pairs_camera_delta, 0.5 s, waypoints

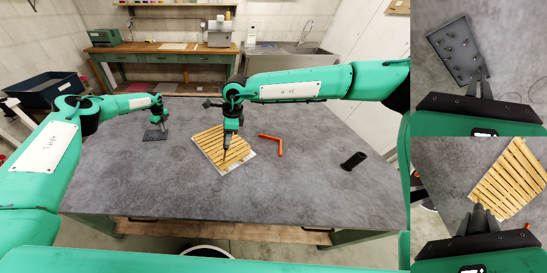R 92 7 559, 0 72 70, 12 -69 71, 34. L -263 -47 868, 5 74 67, 46 -61 64, 9. Base. Camera 600, 0 -72 -69

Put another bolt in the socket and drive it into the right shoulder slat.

R: position x=-6 y=+2 z=+1 rotation rx=+0.0 ry=+0.0 rz=+0.0 grip=-10 | L: position x=+0 y=+0 z=+0 grip=+1
